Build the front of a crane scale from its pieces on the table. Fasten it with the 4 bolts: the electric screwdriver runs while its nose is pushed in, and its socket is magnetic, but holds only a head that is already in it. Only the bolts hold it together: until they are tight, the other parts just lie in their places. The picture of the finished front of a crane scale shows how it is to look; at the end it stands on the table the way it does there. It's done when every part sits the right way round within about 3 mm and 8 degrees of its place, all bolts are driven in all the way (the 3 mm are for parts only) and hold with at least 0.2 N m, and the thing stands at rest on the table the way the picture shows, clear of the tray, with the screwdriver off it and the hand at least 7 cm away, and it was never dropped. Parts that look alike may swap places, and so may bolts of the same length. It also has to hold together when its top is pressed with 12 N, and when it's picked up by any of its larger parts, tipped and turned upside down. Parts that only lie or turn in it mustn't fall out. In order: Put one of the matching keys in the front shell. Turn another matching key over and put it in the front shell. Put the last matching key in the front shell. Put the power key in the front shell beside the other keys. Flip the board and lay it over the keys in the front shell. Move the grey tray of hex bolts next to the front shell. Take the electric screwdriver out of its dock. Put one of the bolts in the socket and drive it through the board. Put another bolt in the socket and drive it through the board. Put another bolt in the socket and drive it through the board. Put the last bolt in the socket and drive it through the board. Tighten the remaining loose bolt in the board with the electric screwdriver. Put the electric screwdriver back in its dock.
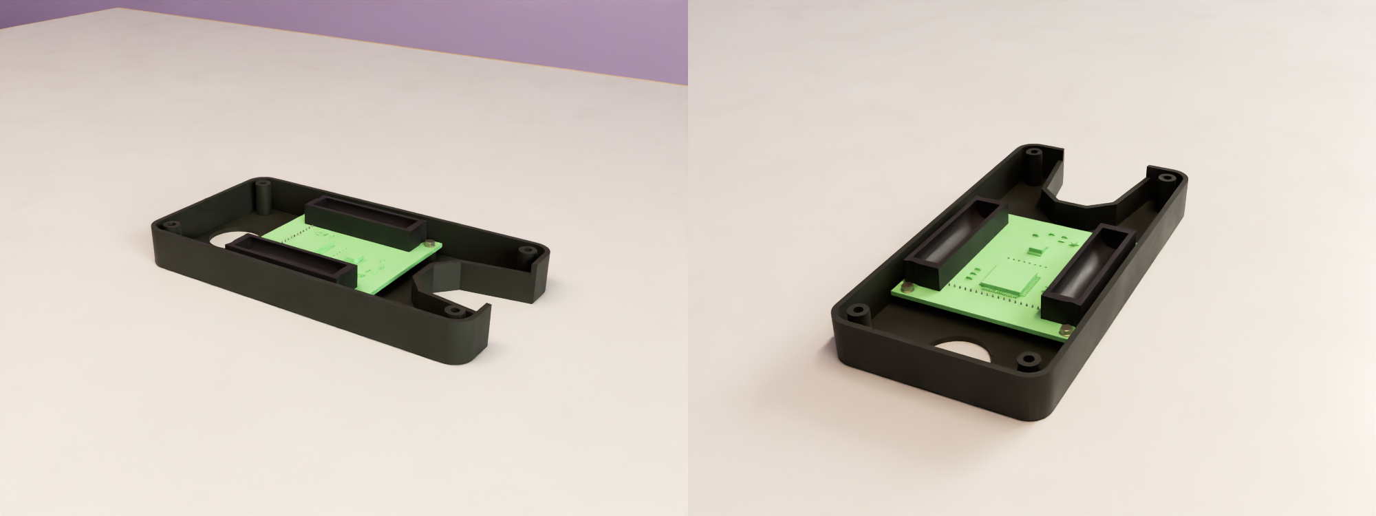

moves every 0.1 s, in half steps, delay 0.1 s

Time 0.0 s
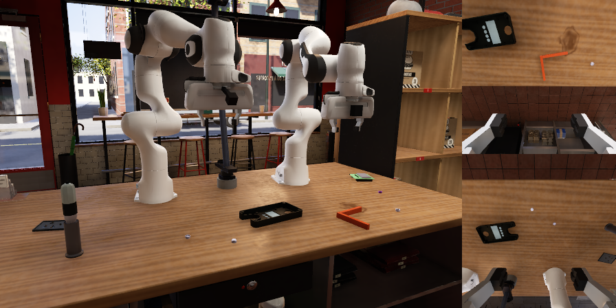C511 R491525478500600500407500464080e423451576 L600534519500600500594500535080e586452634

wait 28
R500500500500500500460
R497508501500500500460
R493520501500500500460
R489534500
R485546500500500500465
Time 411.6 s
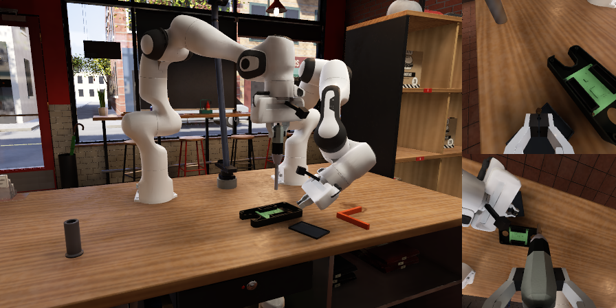C511 R537535490499600499417499444034e442458559 L555593497418558499501503600002e601482584

R541514522501518498500 L488488502504498537500
R529518514500508500500 L493492501502498527500
R518518510500502500500 L494496499501500518500
R512514507 L496498500503500514500
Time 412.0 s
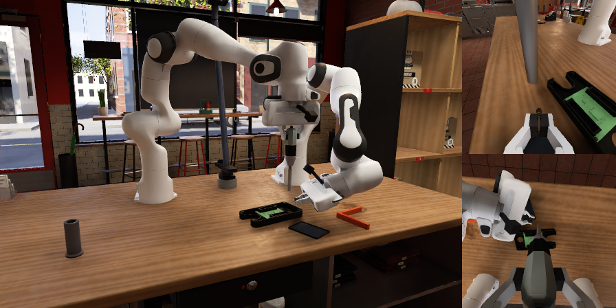C511 R547538496500600499409499458034e447461557 L552590497406533498499501600002e608488581

R507508503 L496498500
R506508502
hold
hold
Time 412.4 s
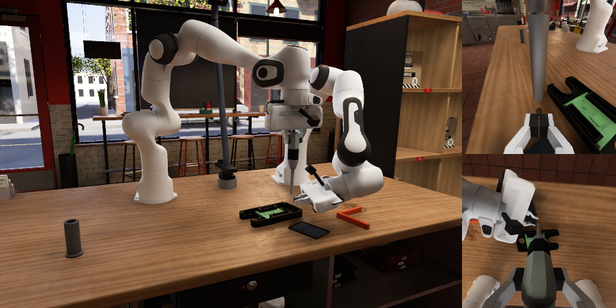C511 R549541497500600499409499458034e448461556 L551590497404527499499500600002e609490580

R500496500500502500500
hold
hold
hold
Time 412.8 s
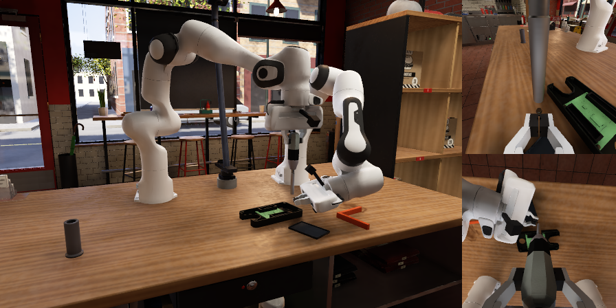C511 R549541497500600499409499459034e448462556 L551590497404527499499500600002e609490580

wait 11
R504500502
R508504501
R510508502
R508508501
R504506500
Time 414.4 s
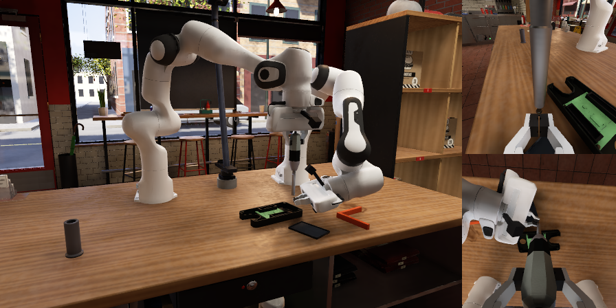C511 R551542497500600499409499459034e449462555 L551590497404527499499500600002e609490580

R501504498
R500504500
R500504500
hold
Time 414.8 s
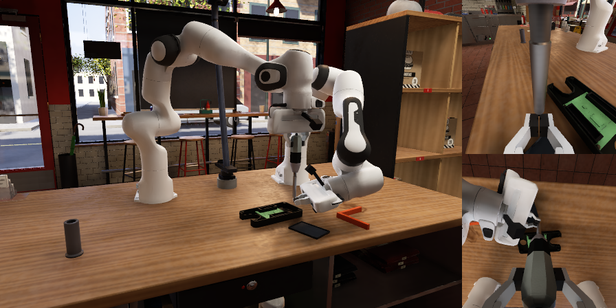C511 R551544497500600499409499459034e450463555 L551590497404527499499500600002e609490580

L500498500
R500500500
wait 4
L500498500499500502500
hold
hold
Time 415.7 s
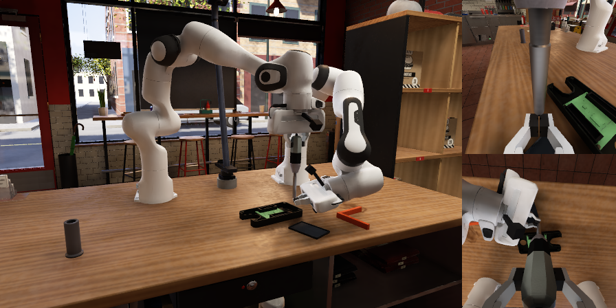C511 R551544497500600499409499459034e450463554 L552590497404527499499500600002e610490580

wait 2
R500502500500496500500
R500502500500488500500
R500502500500476500500
R498500499500462500500
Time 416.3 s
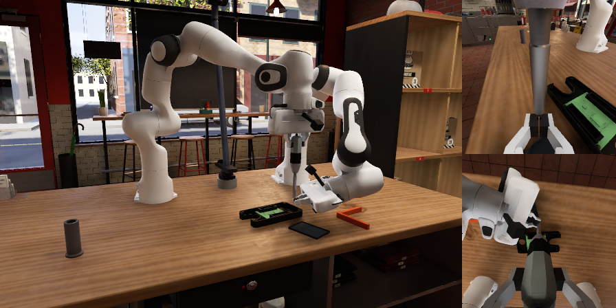C511 R551544497500600499411499454034e450463554 L552590497404527499499500600002e610490580

R498500499500450500500
R500500500500444500500
R500500500500442500500
R500500500500442500500
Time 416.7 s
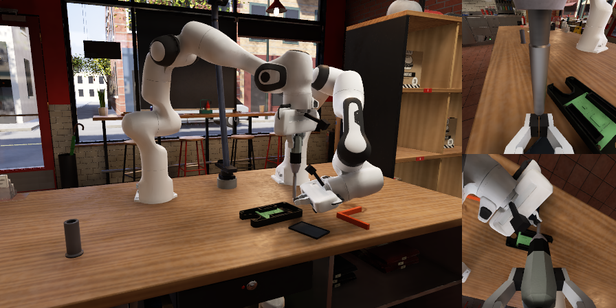C511 R551544497500600499435499424034e449463554 L551590497404527499499500600001e610490580

R500500500500442500500
R500500500500444500500
R500500500500444500500
R500500500500444500500
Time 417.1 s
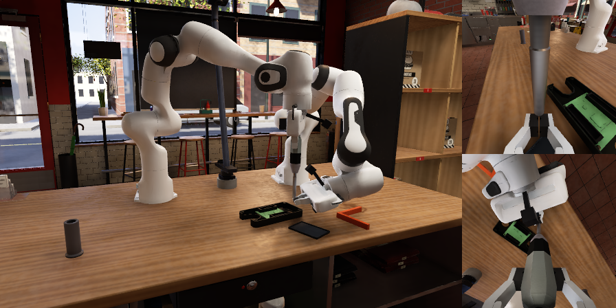C511 R551544497500600499473499404034e449463553 L551590497404526499499500600002e610490580

R500498500500454500500
hold
R500500500500502500500
R500500500500512500500
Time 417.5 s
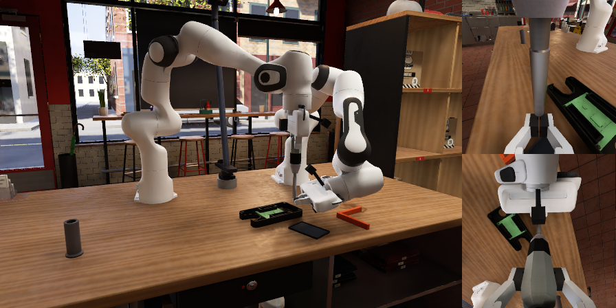C511 R551544497500600499498499400034e448463552 L551590497404526499499500600001e610490580

R500500500500514500500
R500498500500514500500
R500498500500512500500
R500498500
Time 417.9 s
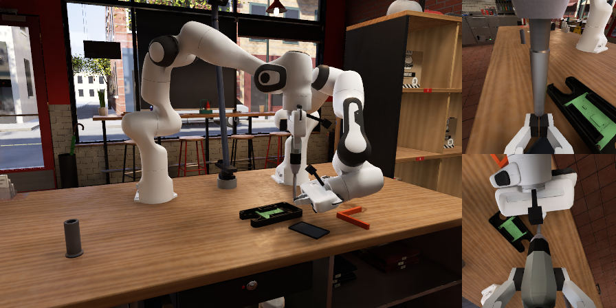C511 R551544497501600499488499401034e449463552 L552590497404526499499500600001e610490580

R500498500500502500500
hold
hold
hold
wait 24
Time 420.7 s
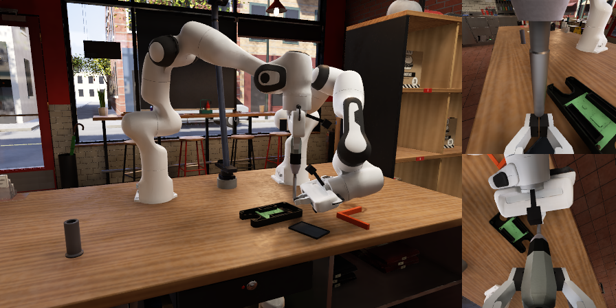C511 R551544497501600499486500401034e449463552 L552590497404526499499500600001e610490580

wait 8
L500502500500500500515
L500502500500500500509
hold
hold
hold
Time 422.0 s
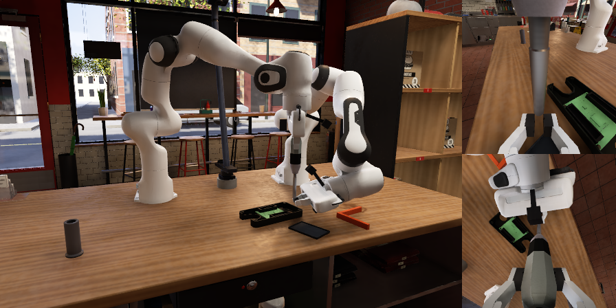C511 R551544497501600499486499401034e449463552 L552590497404526499499500600010e610491580

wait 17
R500496500 L503498499
R500486500 L513494499
R497478503 L523492503499500497500
R488482508 L528492521499500491500
R478496515500498500500 L523494543501500487490
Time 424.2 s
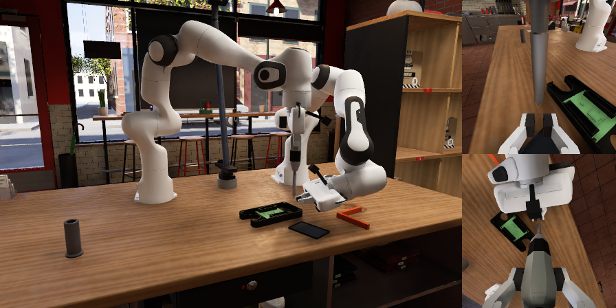C511 R551542497501600499486499401034e448462553 L555589497404528499499501600010e610490581

R471504522500496500500 L511502570501500478500
R465504526 L496512590500500470500
R458504532500496500500 L482518597500500465500
R452506536 L480528592501500468500
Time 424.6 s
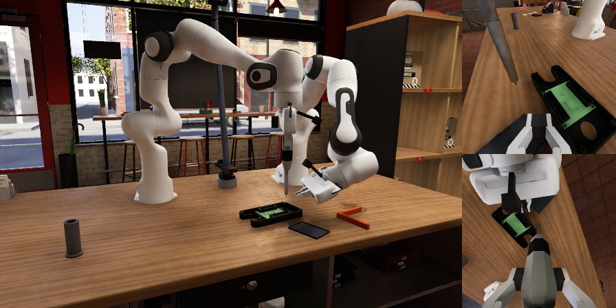C511 R544543502501600499488499401034e444459558 L556590513410544498498501600000e607478589

R452506540500496500500 L478540571502502475500
R453508543500494500500 L475550548502502481500
R454508546501494503500 L477548523
R455508548501494503500 L482538507
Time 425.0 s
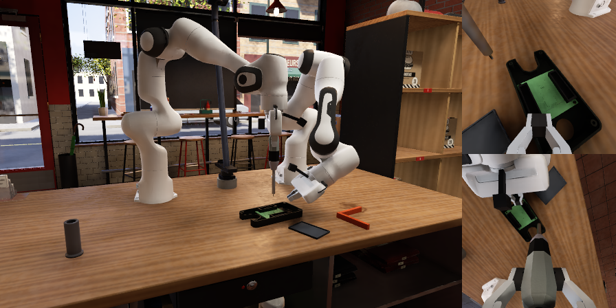C511 R534545511502600499493499400034e437454568 L552599526418558498498501600000e600472594

R456508551500494500500 L491528501
R456508551500494500500 L491522501
R460512553499494502500 L494516499
R466516553499494502500 L496512500
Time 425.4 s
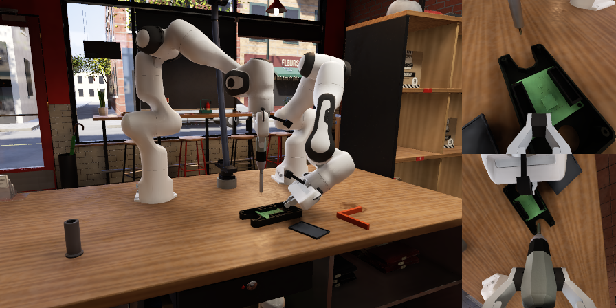C511 R525547521501600499497499400034e431452579 L549605526419558498499501600000e600475590

R471520553500494500500 L498506499
R479522543502494501500 L500506500
R498528530502496501500 L500506500
R514532517 L500506500
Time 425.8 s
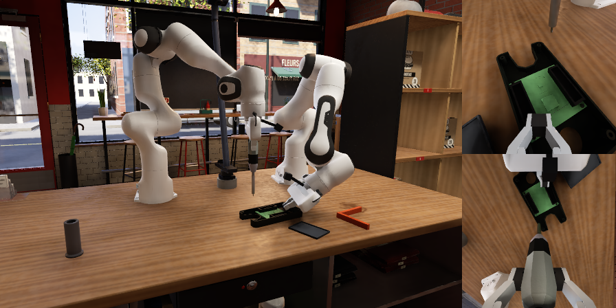C511 R520552531501600500501500400034e426451587 L549606526419558498499501600000e600477588

R518532508 L500504500
R516528503 L501504498
R513524501500498500500
R511520500 L502502501
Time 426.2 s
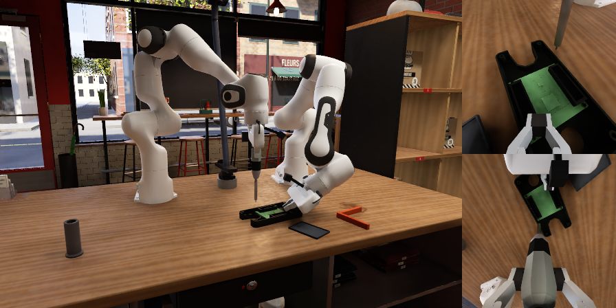C511 R523559533501600500501500400034e430452582 L549607526419558498499501600000e600478588

R506516501 L500502500
R502512501 L500504500
R500508500
R500508500 L499506502
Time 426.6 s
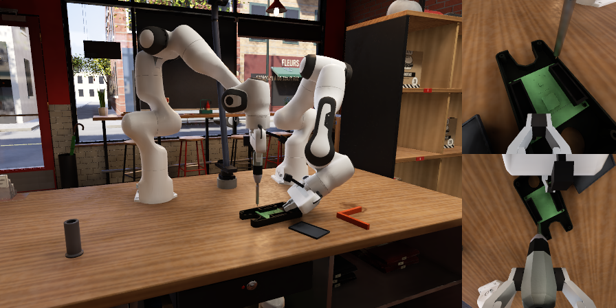C511 R524562533501600500502500400034e432452579 L549607526419558498499501600000e600478587

R500508500 L499508502
R500506500 L499510502
hold
hold
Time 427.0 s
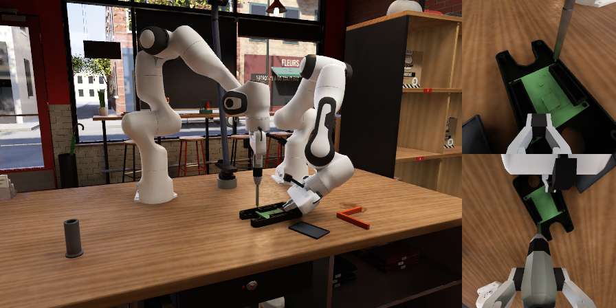C511 R524564533501600500502500400034e433452578 L549608526418558498499501600000e601478587

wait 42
R498504499
R496510498
R496512498
R498508499
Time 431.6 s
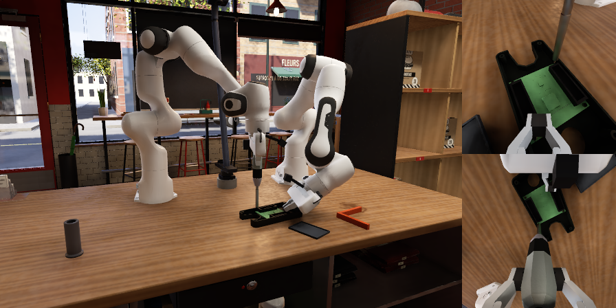C511 R524566533501600500502500400034e433452578 L549608526418558498499501600000e601478587

R500506500
R500504500
R500504500
R502502501
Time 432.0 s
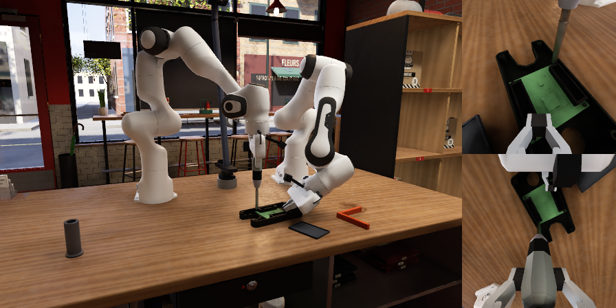C511 R524567533501600500502500400034e434453576 L549608526418558498499501600000e601478587

R502502501
R502502501
R500504500
R500504500
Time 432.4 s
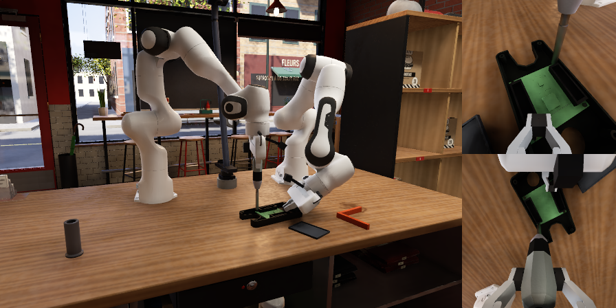C511 R524568533501600500502500400034e435453576 L549608526418558498499501600000e601478587

hold
hold
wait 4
R500500500
R500502500
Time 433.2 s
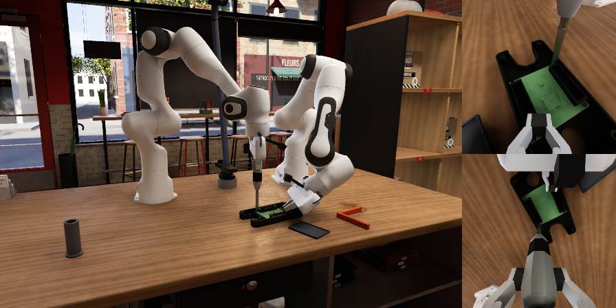C511 R524569533501600500502500400034e435453575 L549608526418558498499501600000e601478587

R500506500
R500506500
R500508500
hold
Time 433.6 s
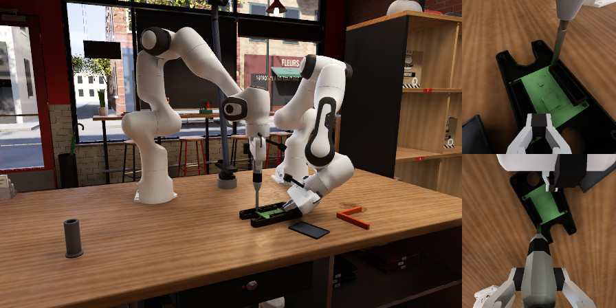C511 R524570533501600500502500400034e435453575 L549608526418558498499501600000e601478587

R498508499
hold
hold
hold
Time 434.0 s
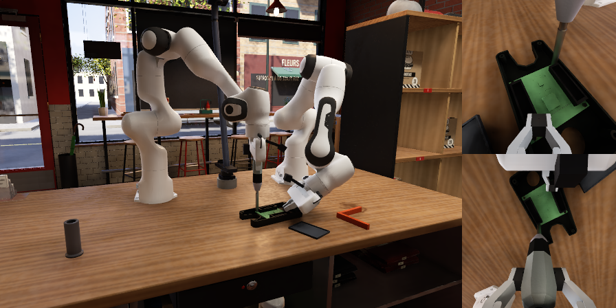C511 R524570533501600500502500400034e435453574 L549608526418558498499501600000e601478587

hold
R499508502
hold
hold
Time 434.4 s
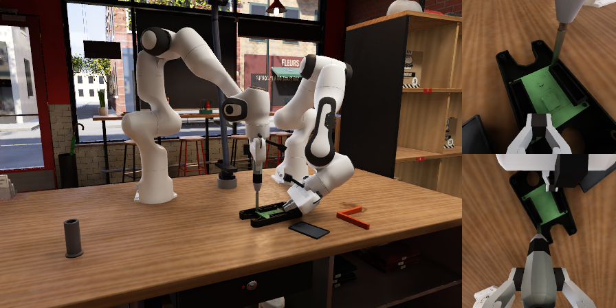C511 R524570533501600500502500400034e436453574 L549608526418558498499501600000e601478587

hold
hold
hold
hold
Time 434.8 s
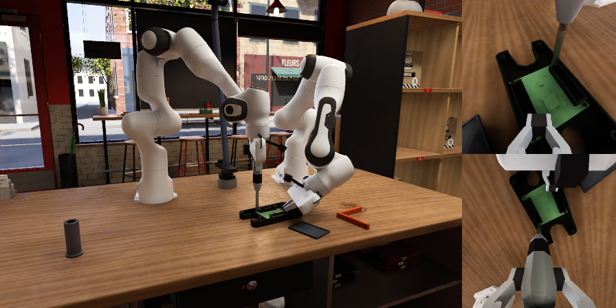C511 R524570533501600500502500400034e436453574 L549608526418558498499501600000e601478587

hold
R498508499
hold
hold
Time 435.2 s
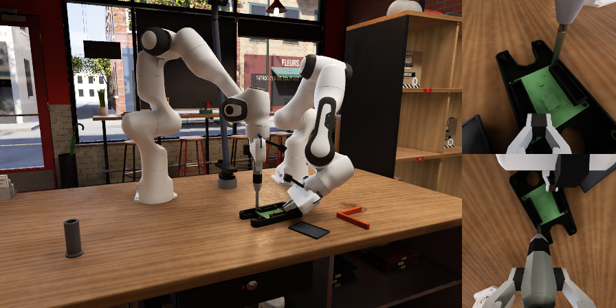C511 R524571533501600500502500400034e436453574 L549608526418558498499501600000e601478587

hold
hold
hold
hold
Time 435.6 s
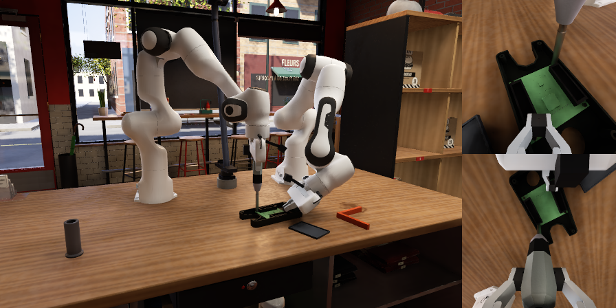C511 R524571533501600500502500400034e436453574 L549608526418558498499501600000e601478587

hold
hold
R499508502
hold
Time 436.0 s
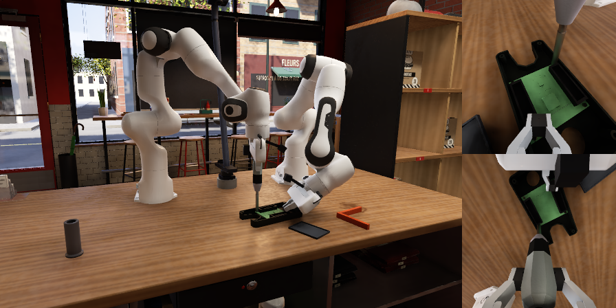C511 R524571533501600500502500400034e436453574 L549608526418558498499501600000e601478587

hold
hold
R498506499
hold
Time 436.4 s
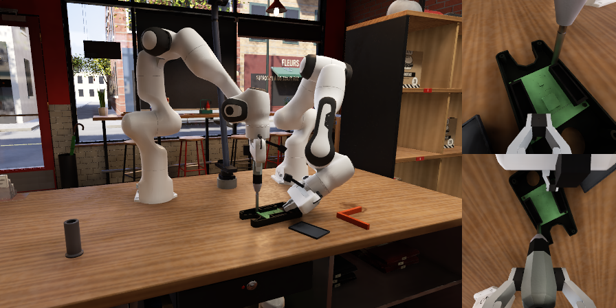C511 R524571533501600500502500400034e436453574 L549608526418558498499501600000e601478587

hold
hold
hold
hold
